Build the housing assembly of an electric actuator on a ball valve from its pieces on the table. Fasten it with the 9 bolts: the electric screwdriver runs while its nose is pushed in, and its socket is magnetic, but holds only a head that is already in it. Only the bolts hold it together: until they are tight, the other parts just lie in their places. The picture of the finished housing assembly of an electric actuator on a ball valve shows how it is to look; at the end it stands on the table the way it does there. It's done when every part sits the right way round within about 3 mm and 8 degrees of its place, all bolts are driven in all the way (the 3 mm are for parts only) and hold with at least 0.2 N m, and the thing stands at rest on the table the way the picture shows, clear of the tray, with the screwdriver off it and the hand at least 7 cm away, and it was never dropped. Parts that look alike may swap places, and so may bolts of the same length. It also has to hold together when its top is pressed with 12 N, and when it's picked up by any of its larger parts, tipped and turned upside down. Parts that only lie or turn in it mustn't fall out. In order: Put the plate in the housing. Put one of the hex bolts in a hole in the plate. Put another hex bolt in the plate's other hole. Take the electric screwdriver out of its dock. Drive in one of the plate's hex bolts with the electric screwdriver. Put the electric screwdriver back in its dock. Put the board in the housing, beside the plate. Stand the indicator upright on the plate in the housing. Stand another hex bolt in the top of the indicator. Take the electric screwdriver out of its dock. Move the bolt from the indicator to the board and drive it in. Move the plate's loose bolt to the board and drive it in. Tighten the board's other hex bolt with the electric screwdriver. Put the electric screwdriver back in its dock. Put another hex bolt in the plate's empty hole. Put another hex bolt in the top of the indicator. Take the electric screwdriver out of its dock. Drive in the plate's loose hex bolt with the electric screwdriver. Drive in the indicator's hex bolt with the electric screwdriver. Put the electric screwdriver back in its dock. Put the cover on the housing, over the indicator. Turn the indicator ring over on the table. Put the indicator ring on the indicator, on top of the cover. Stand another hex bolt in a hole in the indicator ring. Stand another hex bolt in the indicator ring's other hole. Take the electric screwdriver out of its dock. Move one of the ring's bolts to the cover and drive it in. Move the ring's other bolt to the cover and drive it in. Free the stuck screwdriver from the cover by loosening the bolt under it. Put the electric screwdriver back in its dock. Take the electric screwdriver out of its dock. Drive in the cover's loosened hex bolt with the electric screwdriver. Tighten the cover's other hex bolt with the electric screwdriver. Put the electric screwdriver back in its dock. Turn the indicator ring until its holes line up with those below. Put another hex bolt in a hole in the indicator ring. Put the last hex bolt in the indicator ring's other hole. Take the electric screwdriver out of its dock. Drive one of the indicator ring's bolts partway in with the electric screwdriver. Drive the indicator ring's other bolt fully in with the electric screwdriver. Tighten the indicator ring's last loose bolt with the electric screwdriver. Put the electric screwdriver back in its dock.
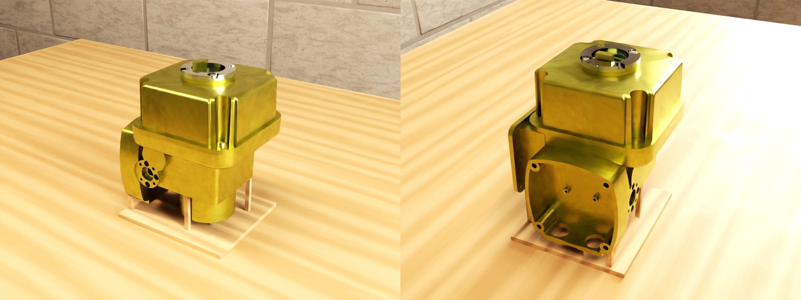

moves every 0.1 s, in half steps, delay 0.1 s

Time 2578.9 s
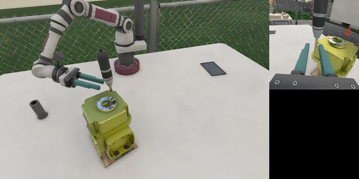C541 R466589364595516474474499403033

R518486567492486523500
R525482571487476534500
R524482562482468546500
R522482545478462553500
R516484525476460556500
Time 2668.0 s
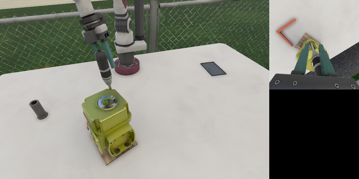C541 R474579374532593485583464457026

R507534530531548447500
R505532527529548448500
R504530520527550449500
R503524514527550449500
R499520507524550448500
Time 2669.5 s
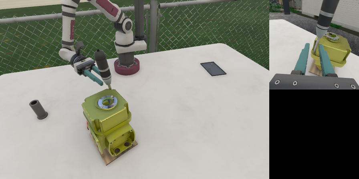C541 R468590364572517432432497427026

R505496484501506497500
hold
hold
hold
hold
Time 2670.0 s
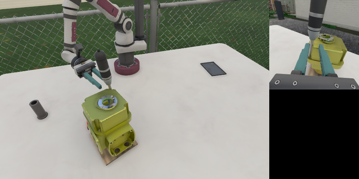C541 R469589361569515429428500430026

hold
hold
hold
hold
hold
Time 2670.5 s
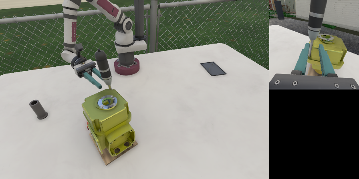C541 R469589361569515429428500430026

hold
hold
hold
hold
hold
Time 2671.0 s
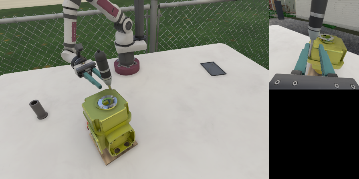C541 R469589361569515429428500430026

hold
hold
hold
hold
hold
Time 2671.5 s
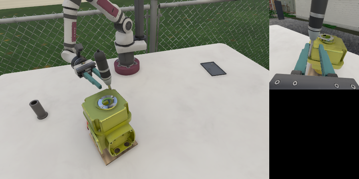C541 R469589361569515429428500430026

hold
hold
hold
hold
hold
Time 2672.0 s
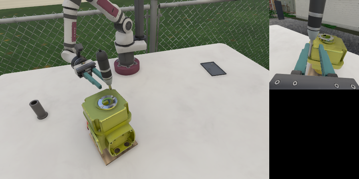C541 R469589361569515429428500430026

hold
hold
hold
hold
hold
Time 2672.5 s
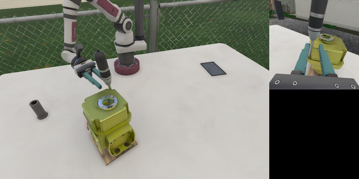C541 R469589361569515429428500430026

hold
hold
hold
hold
hold
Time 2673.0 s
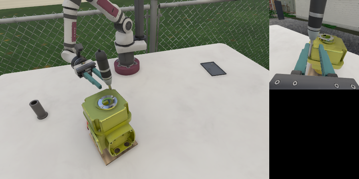C541 R469589361569515429428500430026

hold
hold
hold
hold
hold
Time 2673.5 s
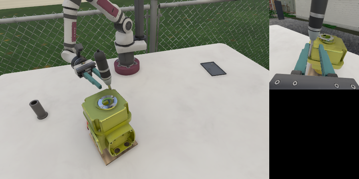C541 R469589361569515429428500430026

hold
hold
hold
hold
hold
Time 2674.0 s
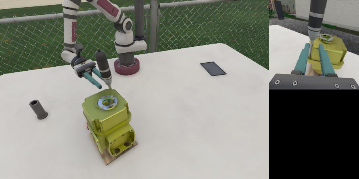C541 R469589361569515429428500430026

hold
hold
hold
hold
hold
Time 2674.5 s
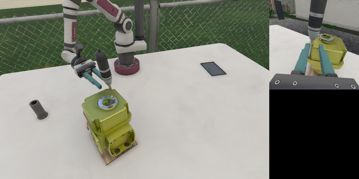C541 R469589361569515429428500430026

hold
hold
hold
hold
hold
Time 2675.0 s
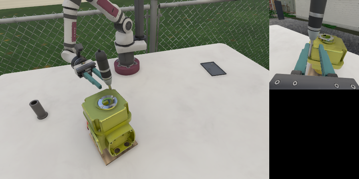C541 R469589361569515429428500430026

hold
hold
hold
R502500499
R505500497
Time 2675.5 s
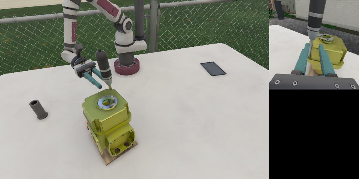C541 R469589361569515429428500430026

R510500497
R512502496
R513502495
R513502495
R512502493
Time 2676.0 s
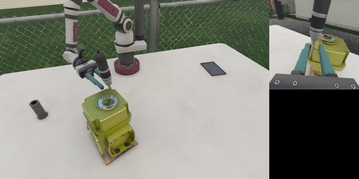C541 R472590360569515429429500430026

R511502492
R512500489
R512500489
R509500488
R509500491
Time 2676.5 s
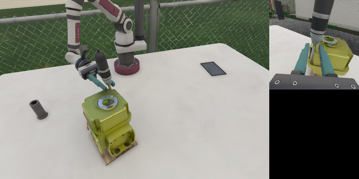C541 R475590357569515429429500430026

R509500491
R508500493
hold
hold
hold
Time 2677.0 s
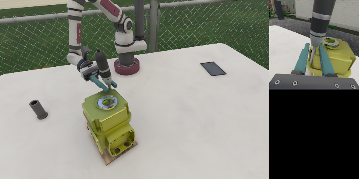C541 R476590356569515429428500430026

hold
hold
hold
hold
hold
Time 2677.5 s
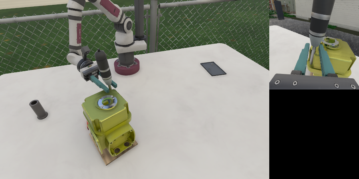C541 R476590356569515429428500430026

R500500500500500500494
hold
R497500499500500500477
hold
hold
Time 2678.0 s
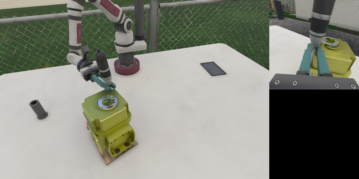C541 R476590356569515430429501430010

hold
hold
hold
hold
hold
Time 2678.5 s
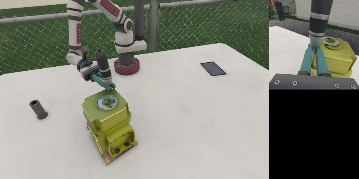C541 R477590356570515430429502430010

hold
hold
hold
hold
hold
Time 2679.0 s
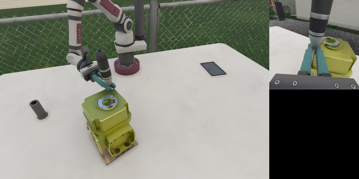C541 R477590356570515430429502430010

hold
hold
hold
hold
hold
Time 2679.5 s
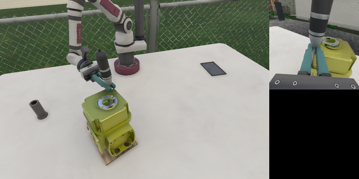C541 R477590356570515430429502430010

hold
hold
hold
hold
hold
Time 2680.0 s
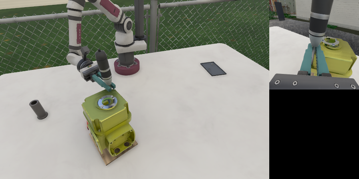C541 R477590356570515430429502430010

hold
hold
hold
hold
hold
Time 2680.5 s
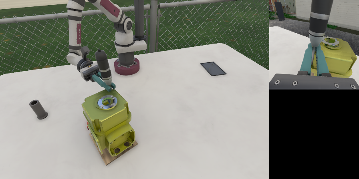C541 R477590356570515430429502430010

hold
hold
hold
hold
hold
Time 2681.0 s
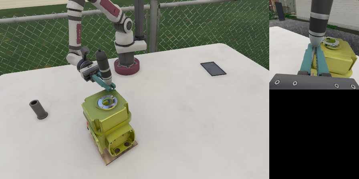C541 R477590356570515430429502430010

hold
hold
hold
hold
hold
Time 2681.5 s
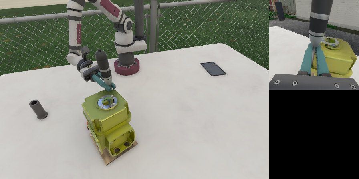C541 R477590356570515430429502430010

hold
hold
hold
hold
hold
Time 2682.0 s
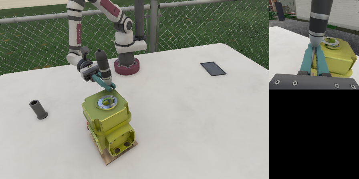C541 R477590356569515429429502430010

hold
hold
hold
hold
hold
